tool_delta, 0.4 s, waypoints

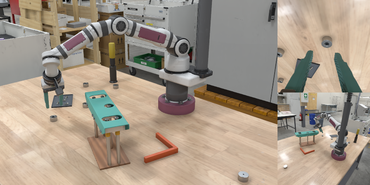R -360 511 1192, -16 89 42, -91 3 -42, 44. Camera 600, -1 36 93, 100 2 0

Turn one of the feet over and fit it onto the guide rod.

R504510540500492506500
